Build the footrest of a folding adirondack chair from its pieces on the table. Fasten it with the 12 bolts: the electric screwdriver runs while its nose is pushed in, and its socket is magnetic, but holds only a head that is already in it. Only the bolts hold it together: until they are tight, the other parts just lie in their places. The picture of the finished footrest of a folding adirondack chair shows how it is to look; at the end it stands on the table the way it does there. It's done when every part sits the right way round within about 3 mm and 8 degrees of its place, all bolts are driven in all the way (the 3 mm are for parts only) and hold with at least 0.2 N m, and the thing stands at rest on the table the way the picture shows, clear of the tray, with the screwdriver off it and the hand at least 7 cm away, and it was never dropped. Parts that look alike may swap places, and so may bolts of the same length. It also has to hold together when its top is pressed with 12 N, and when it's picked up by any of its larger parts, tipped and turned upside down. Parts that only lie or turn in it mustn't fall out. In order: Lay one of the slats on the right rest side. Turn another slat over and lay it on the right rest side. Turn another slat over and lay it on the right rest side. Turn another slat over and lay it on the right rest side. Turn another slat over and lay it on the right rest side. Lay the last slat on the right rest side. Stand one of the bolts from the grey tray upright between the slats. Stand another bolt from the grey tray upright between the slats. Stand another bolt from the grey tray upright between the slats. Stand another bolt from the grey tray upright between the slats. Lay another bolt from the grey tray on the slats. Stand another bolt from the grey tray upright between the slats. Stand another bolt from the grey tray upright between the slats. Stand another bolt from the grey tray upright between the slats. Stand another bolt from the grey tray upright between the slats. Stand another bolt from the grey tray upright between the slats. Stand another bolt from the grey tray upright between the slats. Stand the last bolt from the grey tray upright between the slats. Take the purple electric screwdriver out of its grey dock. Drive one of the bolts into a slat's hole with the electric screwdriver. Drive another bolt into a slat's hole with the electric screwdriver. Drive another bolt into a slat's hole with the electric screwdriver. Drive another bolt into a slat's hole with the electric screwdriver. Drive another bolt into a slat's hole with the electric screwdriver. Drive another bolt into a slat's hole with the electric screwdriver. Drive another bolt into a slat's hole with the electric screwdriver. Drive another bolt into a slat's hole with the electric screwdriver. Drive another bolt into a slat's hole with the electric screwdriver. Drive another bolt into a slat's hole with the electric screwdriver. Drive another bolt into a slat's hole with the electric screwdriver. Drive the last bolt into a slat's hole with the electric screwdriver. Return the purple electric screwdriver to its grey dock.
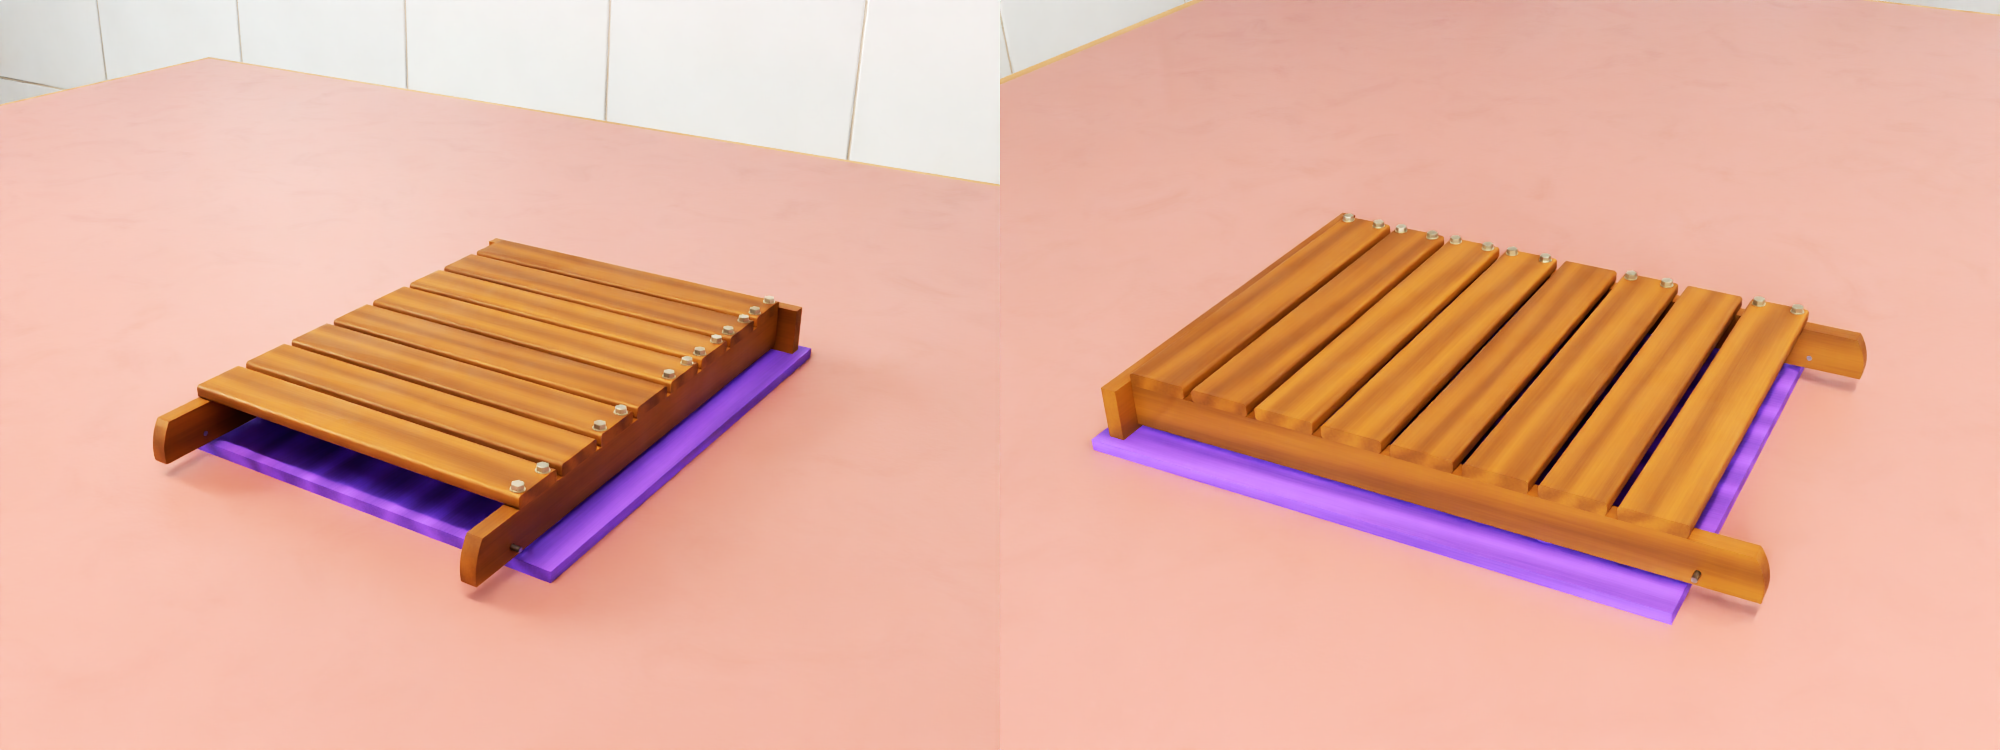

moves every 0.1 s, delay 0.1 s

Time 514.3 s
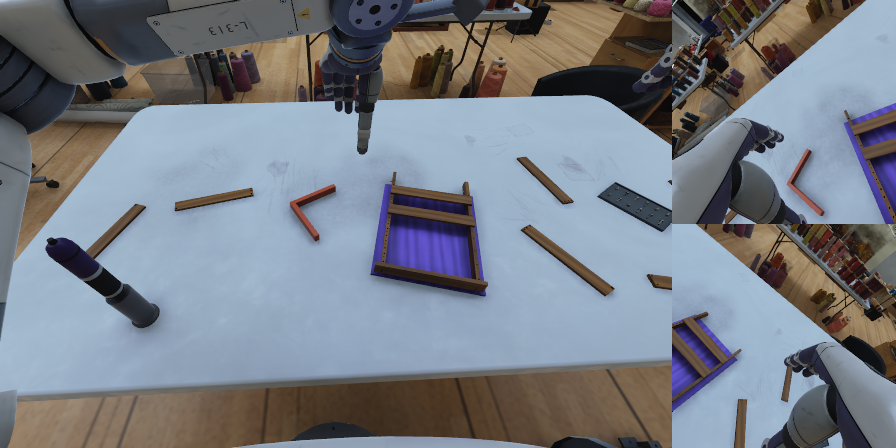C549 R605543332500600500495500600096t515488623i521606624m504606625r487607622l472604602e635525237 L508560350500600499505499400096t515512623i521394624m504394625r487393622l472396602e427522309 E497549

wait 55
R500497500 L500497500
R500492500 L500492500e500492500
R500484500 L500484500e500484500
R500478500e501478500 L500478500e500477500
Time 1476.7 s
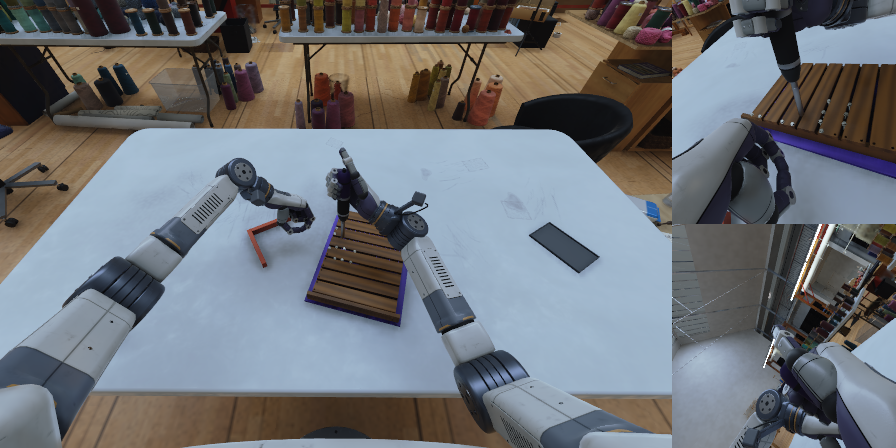C550 R490602364406473481487479597000t567596578i521537578m505537576r488535572l471545571e562630272 L475650368517594469413500451000t518459606i520448607m507455562r490457556l478458551e415603298 E500549

R498483497e508498503
R494488490
R489495484
R485500480
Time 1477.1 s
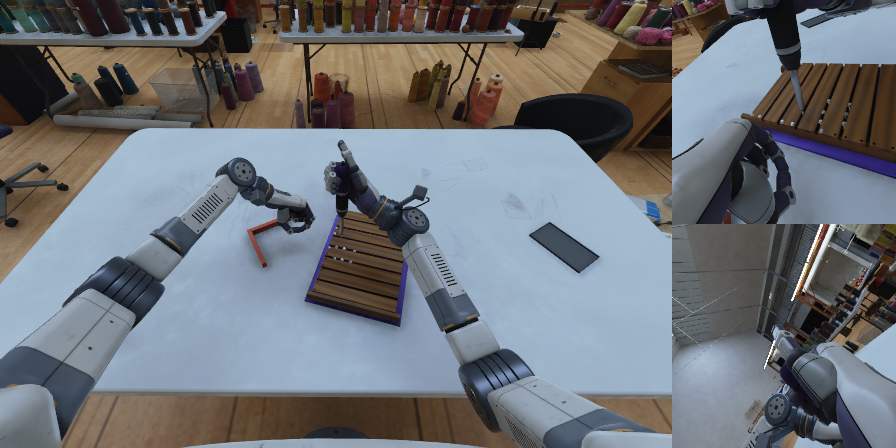C550 R488597361406473481487479597000t567596578i521537578m505537576r488535572l471545571e564630270 L475650368517594469413500451000t518459606i520448607m507455562r490457556l478458551e415603298 E500549

R484500479
R484501479
R486500481
R489500486
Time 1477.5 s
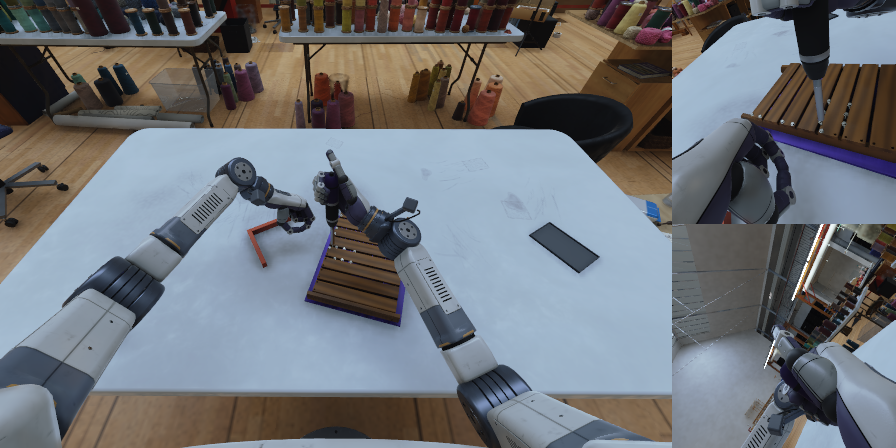C549 R482598353406473481487479597000t567596578i521537578m505537576r488535572l471545571e563633265 L475650368517594469413500451000t518459606i520448607m507455562r490457556l478458551e415603298 E500549

R493499491
R496499495
R498499497
hold
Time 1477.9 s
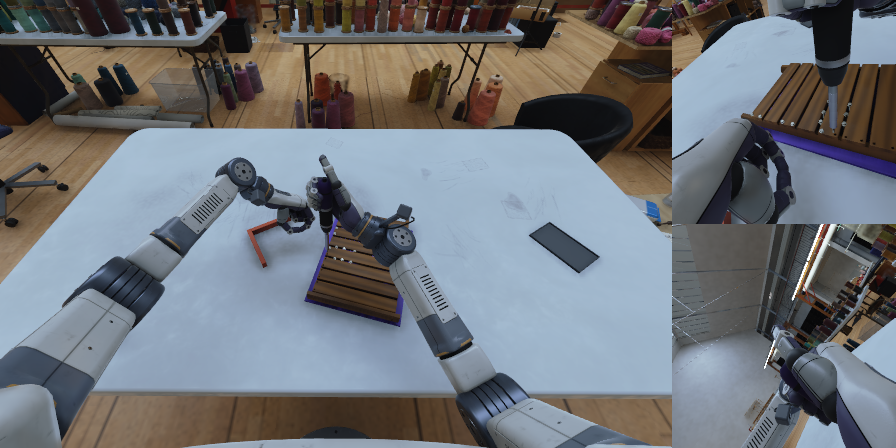C549 R480598350406473481487479597000t567596578i521537578m505537576r488535572l471545571e562634263 L475650368517594469413500451000t518459606i520448607m507455562r490457556l478458551e415603298 E500549

R500500499
hold
hold
hold
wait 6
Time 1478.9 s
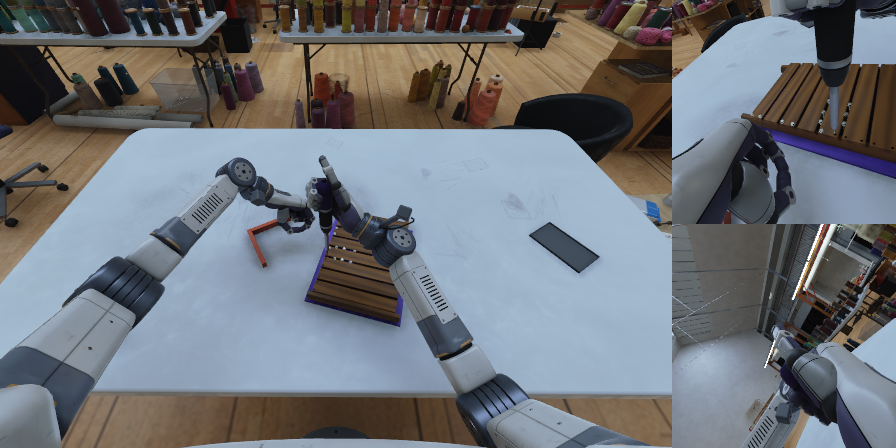C549 R480598350406473481487479597000t567596578i521537578m505537576r488535572l471545571e562634263 L475650368517594469413500451000t518459606i520448607m507455562r490457556l478458551e415603298 E500549

hold
hold
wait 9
R500501499
R500502498
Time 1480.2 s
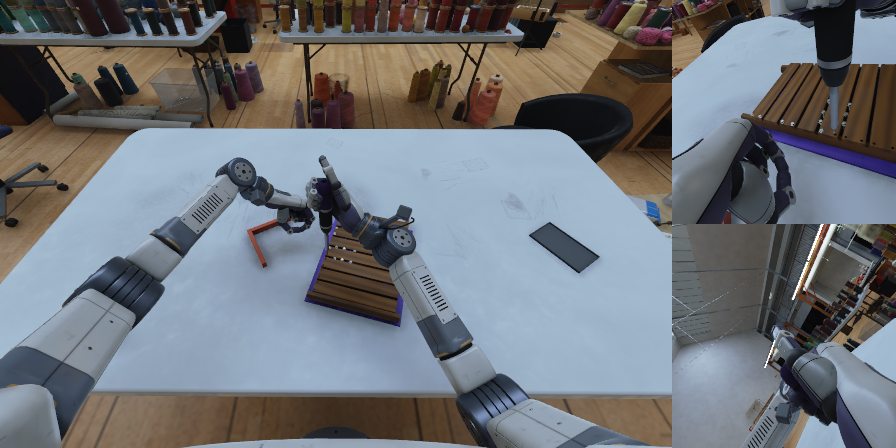C549 R480598350406473481487478597000t567596578i521537578m505537576r488535572l471545571e562634263 L475650368517594469413500451000t518459606i520448607m507455562r490457556l478458551e415603298 E500549

R500503499
R500502500
R500502500
R500502500
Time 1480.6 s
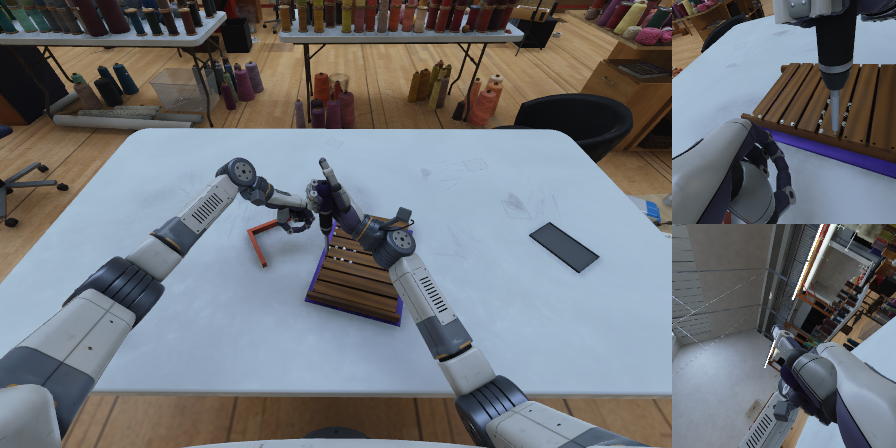C549 R480599350406473481487479597000t567596578i521537578m505537576r488535572l471545571e562634262 L475650368517594469413500451000t518459606i520448607m507455562r490457556l478458551e415603298 E500549

R500502500
R500503500
R500503500
R500503500
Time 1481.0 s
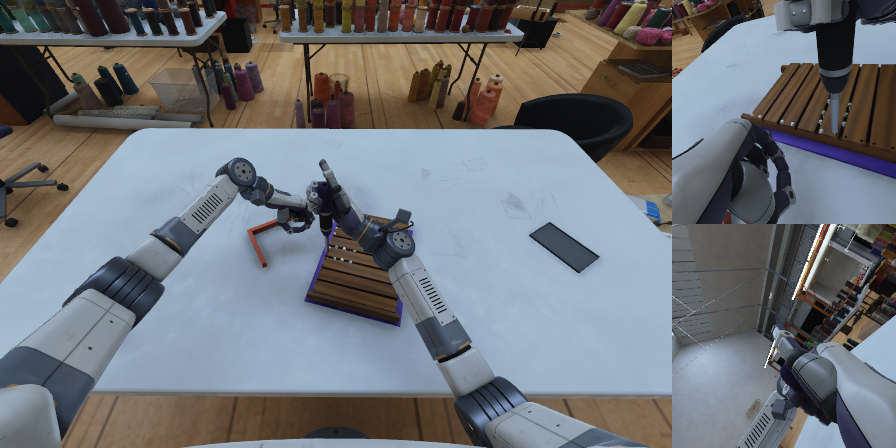C549 R480600350406473481487479597000t567596578i521537578m505537576r488535572l471545571e561634262 L475650368517594469413500451000t518459606i520448607m507455562r490457556l478458551e415603298 E500549

R500503499
R500503499
R500502500
R500499500
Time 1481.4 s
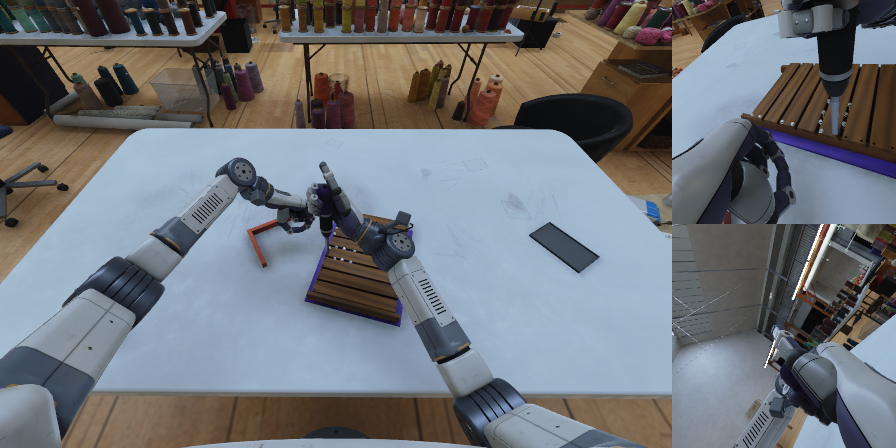C549 R480601350406473481487478597000t567596578i521537578m505537576r488535572l471545571e561634262 L475650368517594469413500451000t518459606i520448607m507455562r490457556l478458551e415603298 E500549

hold
hold
hold
hold
